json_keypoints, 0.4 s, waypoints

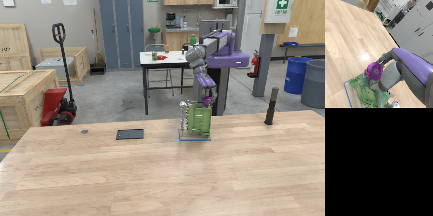R 769 -312 216, -1 -1 -100, 89 46 -1, 53, tips 15 12 122, 24 81 123, 6 80 123, -8 29 64, -17 31 56. Base. Camera 1814 -654 659, -90 9 -42, 11 99 -1
{"arm": {"points": [770.7, -311.7, 336.4, 737.0, -329.4, 216.9, 802.0, -295.5, 216.0], "thumb": [15.2, 12.2, 122.4], "index": [23.6, 80.8, 122.9], "middle": [5.9, 80.3, 123.4], "ring": [-7.7, 28.5, 63.8], "little": [-16.9, 31.1, 56.1]}, "base": [0.0, 0.0, 0.000]}

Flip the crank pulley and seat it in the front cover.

{"arm": {"points": [771.6, -312.0, 335.3, 743.7, -326.2, 215.8, 795.2, -298.8, 214.8], "thumb": [16.3, 30.4, 119.3], "index": [22.4, 69.8, 122.9], "middle": [6.8, 70.5, 121.3], "ring": [-7.9, 28.5, 63.5], "little": [-16.2, 31.2, 57.5]}, "base": [-0.7, -0.2, 0.000]}
